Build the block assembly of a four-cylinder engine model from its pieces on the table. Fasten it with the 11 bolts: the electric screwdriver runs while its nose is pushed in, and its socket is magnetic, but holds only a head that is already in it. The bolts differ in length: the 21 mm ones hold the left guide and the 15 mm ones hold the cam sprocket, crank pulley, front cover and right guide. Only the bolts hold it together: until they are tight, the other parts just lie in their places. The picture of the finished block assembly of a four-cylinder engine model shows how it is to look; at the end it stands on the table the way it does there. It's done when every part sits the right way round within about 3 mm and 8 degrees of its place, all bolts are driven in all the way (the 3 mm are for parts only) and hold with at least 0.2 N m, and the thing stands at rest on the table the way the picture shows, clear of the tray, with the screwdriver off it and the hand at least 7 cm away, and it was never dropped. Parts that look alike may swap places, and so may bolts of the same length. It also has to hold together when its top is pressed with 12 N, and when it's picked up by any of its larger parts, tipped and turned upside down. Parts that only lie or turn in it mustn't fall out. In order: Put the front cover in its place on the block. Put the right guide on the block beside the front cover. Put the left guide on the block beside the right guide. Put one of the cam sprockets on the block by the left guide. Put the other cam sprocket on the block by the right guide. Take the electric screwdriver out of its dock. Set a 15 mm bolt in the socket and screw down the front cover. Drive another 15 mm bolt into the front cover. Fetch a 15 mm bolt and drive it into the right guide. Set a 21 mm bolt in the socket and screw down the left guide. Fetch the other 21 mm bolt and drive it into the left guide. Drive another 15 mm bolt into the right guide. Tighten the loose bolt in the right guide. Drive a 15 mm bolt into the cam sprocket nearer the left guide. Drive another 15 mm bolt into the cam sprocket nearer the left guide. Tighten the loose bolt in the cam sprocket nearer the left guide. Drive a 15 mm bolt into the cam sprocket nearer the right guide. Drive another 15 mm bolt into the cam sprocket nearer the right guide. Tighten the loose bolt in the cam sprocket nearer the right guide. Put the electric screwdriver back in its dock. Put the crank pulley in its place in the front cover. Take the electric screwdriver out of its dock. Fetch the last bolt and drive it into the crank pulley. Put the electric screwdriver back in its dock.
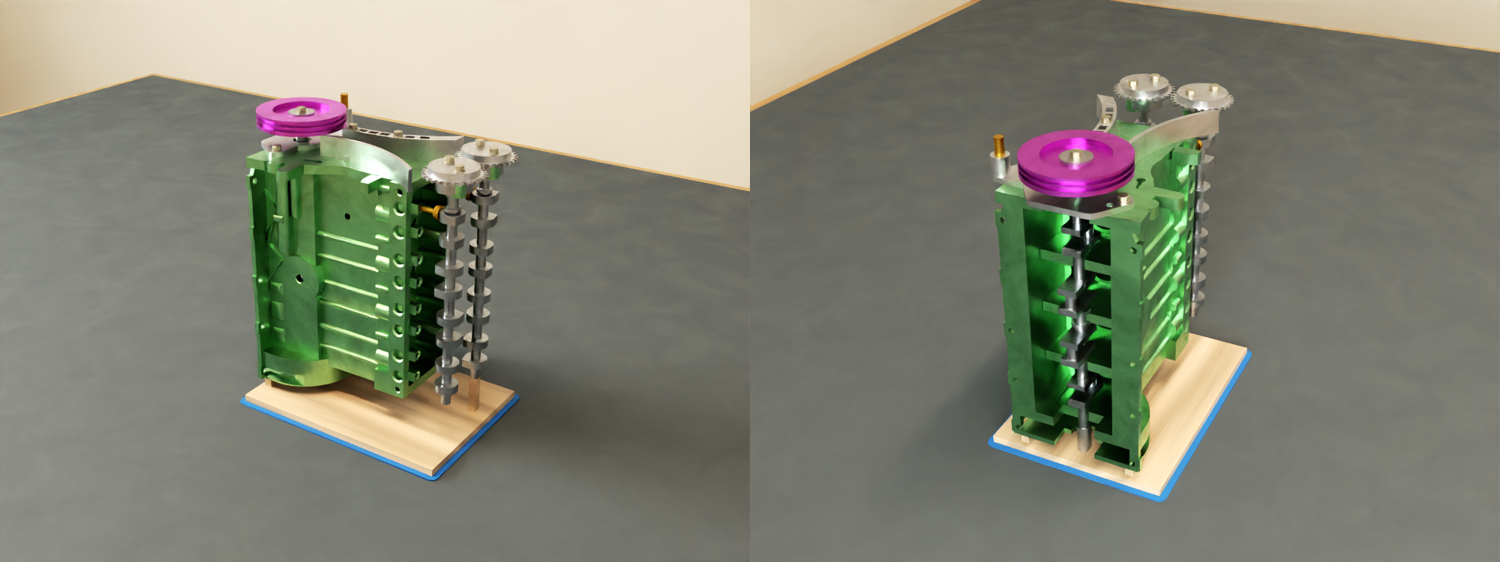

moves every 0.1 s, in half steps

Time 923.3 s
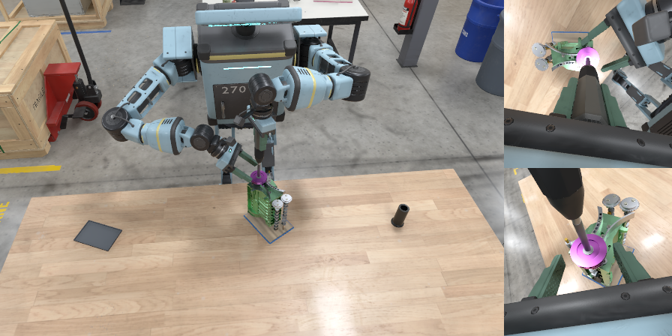C546 R503746477579557479474500403070e385715507 L507712476498600500458499591031e580669502

R525518493
R518512495
R513508495
R508506497
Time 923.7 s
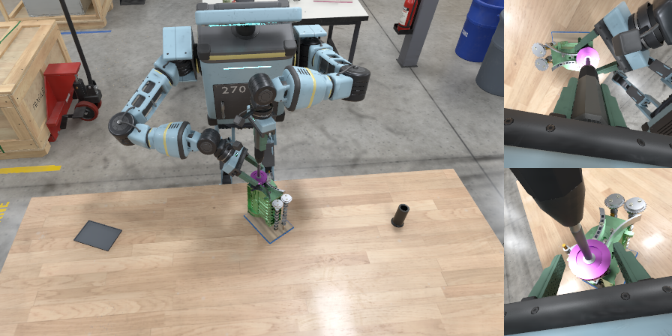C546 R507749476579557479474500403070e389718506 L507712476498600500458499591031e580669502

hold
hold
hold
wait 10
R500500500500500500460
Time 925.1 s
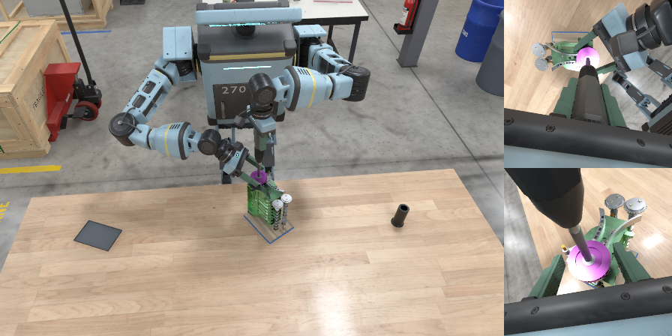C546 R508749476579557479474500403070e389718505 L507712476498600500458499591031e580669502

R500500500500500500460
R500500500500500500460
R500500500500500500490
R500500500500500500490
R500500500500500500490
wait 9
L500506500
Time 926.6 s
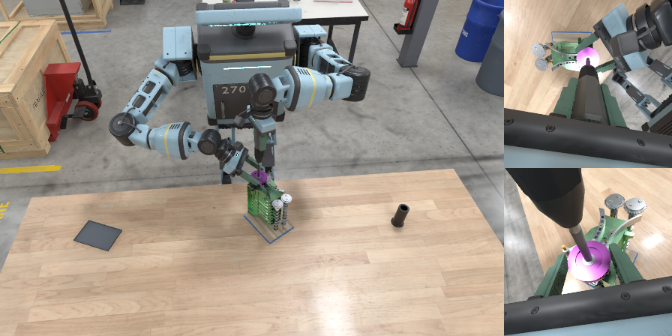C546 R508749476579557479474500403060e389718505 L507712476498600500458499591031e580669502

L500508500
L500510500
hold
L501510499
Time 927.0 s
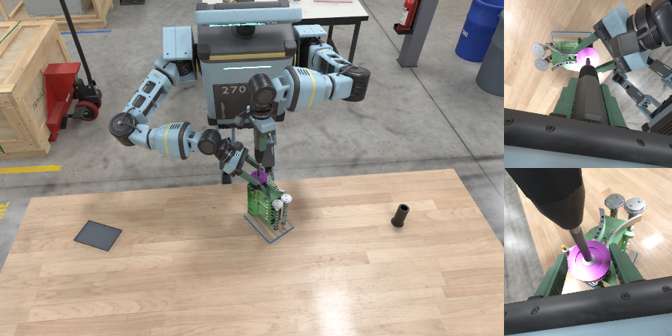C546 R508749476579557478474500403060e389718505 L507712477498600500458499591031e580669502

hold
hold
hold
hold
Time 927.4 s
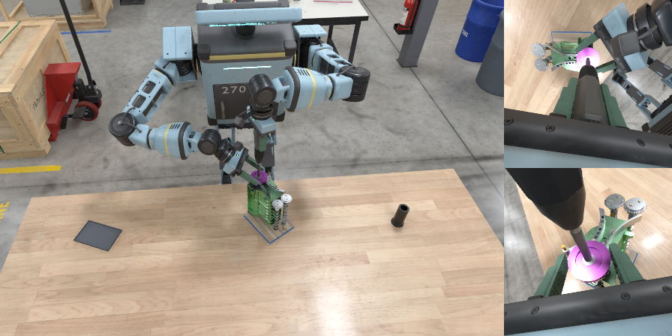C546 R508749476579557478474500403060e389718505 L507712476498600500458499591031e580669502

hold
L500508500
L500510500
hold
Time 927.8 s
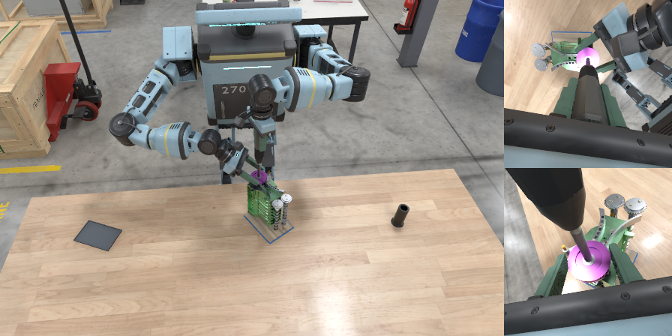C546 R508749476579557478474500403060e389718505 L507712476498600500458499591031e580669502

hold
L501510499
hold
hold
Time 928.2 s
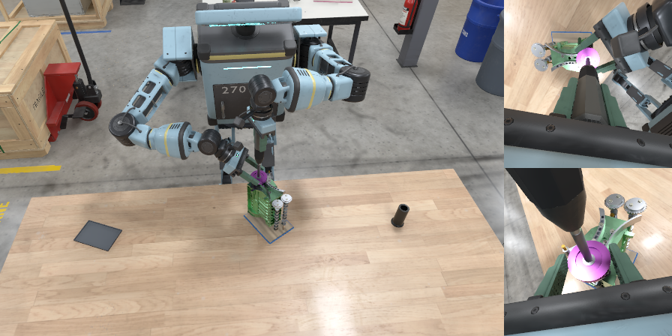C546 R508749476579557478474500403060e389718505 L507713476498600500458499591031e580670502

hold
L500510500
hold
hold
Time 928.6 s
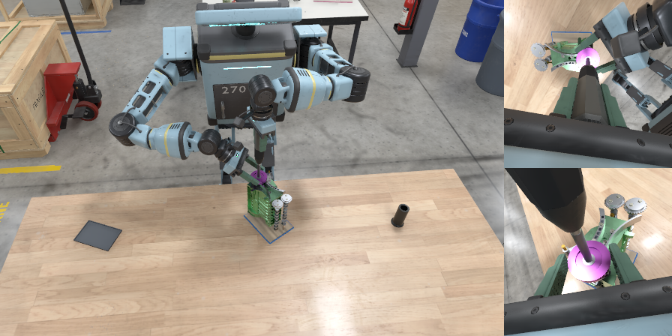C546 R508749476579557478474500403060e389718505 L507713477498600500458499591031e580670502

L501510499
hold
hold
L500510500
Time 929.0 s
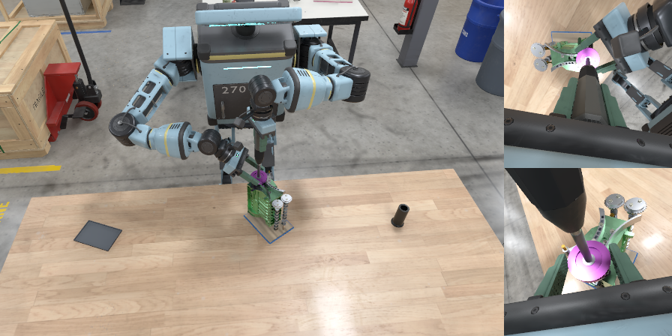C546 R508749476579557478474500404060e389718505 L507713476498600500457499590031e580670502

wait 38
L501510499
hold
hold
hold
hold
L501512499
hold
hold
hold
hold
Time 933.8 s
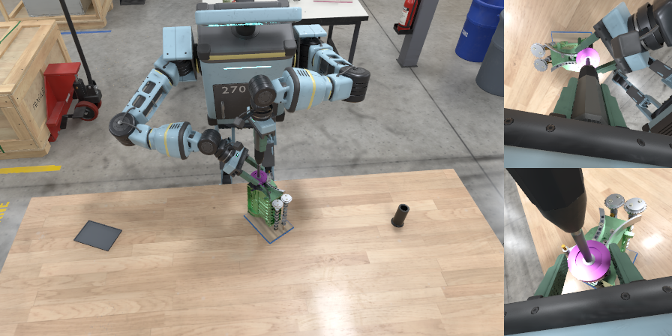C546 R508749476579557478474500403060e389718505 L507713476498600500458499591031e580670502

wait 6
R500502500500500500514
R501502499500500500511 L501508499
L501504499
L501496499
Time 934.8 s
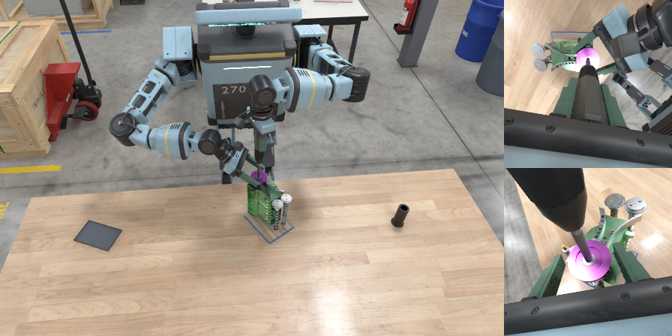C546 R508749476579557478474500403071e389718505 L507713476498600500458499591031e580670502

R499500499 L500486500
L506476500
R497498500 L514464499
R493494502 L532470497
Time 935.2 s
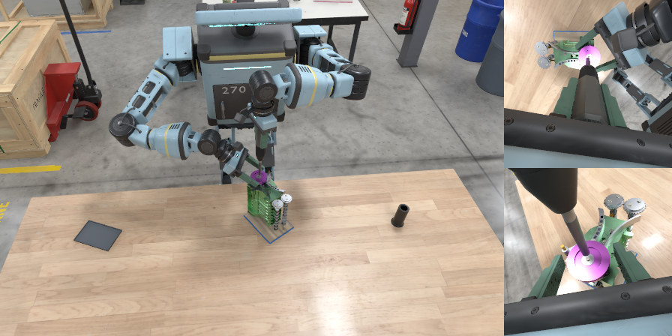C546 R508749476579557478474500403071e389718506 L508709476499600500458500591031e580667503

R485492505e486484503 L551482495
R475484507 L570496492
R465474511 L586510490
R454468512 L596516491
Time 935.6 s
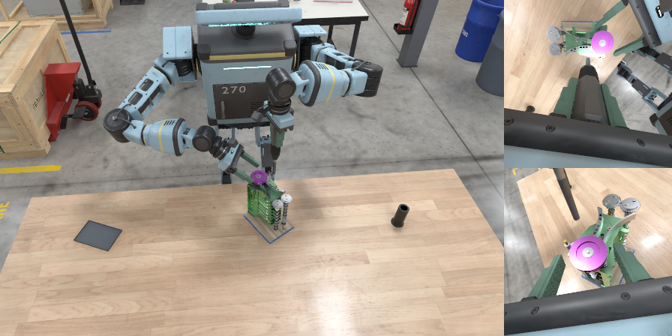C546 R502745477579557478474500404071e384714507 L523707475499600500458500591031e592668507

R445466512 L597514492
R435468511 L596514491
R427470509 L592516489
R417472502 L593514488
